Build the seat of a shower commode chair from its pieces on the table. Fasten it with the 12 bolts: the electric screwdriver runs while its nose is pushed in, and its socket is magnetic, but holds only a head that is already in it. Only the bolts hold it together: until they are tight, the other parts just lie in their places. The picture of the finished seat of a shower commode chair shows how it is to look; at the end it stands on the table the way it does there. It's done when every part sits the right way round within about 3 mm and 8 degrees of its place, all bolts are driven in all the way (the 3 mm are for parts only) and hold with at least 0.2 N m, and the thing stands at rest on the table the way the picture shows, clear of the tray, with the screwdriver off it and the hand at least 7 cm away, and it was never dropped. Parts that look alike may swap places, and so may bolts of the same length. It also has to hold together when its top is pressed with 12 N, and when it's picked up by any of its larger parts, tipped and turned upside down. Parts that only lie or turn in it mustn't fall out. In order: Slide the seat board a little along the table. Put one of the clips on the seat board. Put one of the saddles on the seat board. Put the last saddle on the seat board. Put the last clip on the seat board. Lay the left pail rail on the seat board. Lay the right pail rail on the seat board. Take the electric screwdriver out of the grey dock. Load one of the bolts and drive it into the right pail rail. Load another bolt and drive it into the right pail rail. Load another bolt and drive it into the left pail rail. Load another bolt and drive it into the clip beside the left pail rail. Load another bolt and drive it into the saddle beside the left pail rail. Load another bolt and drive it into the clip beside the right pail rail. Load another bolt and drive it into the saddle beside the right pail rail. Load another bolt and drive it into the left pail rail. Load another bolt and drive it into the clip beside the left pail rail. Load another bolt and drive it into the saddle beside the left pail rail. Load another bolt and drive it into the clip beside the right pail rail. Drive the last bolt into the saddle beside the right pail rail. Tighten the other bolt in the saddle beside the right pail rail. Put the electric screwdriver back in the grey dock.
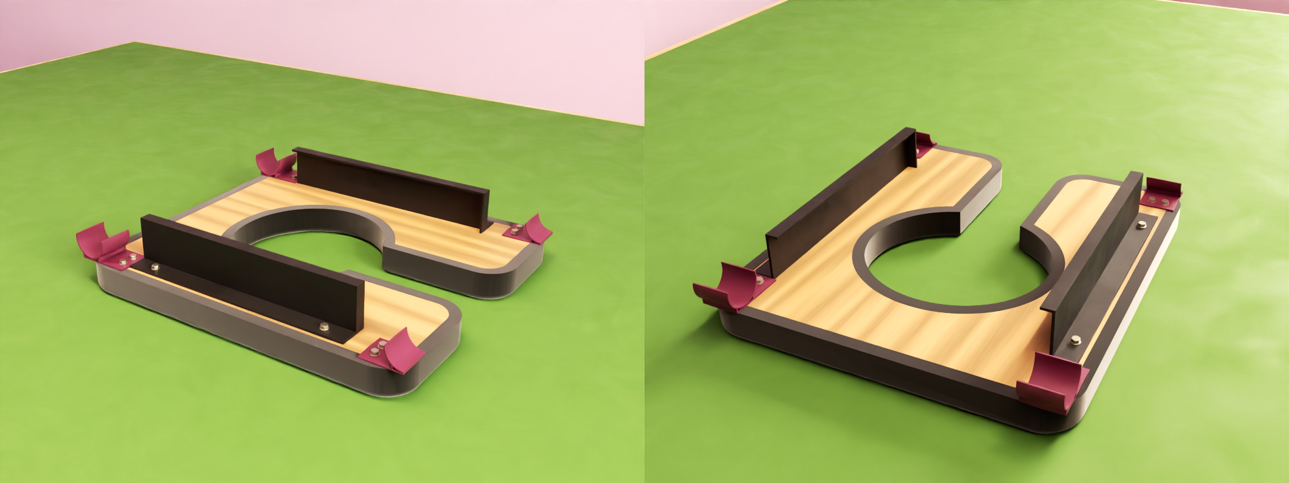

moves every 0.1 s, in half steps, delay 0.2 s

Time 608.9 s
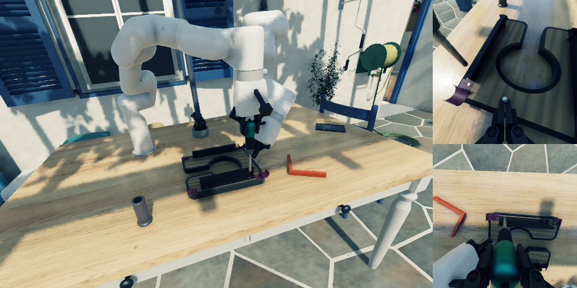C527 R521561396500600500405500469036e429501450 L529602424439570462447500585002e549483514

R518442554500508500500 L518476504480500538500
R523454565500506500500 L514488504485500528500
R521466565500508502500 L512494503488500519500
R521480565500508500500
R520490557500506500500
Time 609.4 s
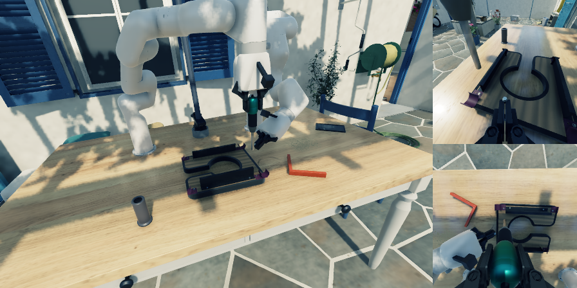C527 R525548409500600500403500474036e431499455 L533596425424546453447500585002e553484511

R517500544500506500500
R514506536
R509504525500502500500
R504500515
R501500508
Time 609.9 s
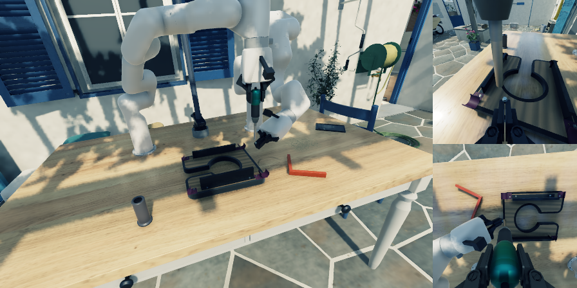C527 R530547422500600499402499480036e431498458 L534596425423543453447500585002e554484511

hold
hold
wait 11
L500494500
L498488500
L496484500
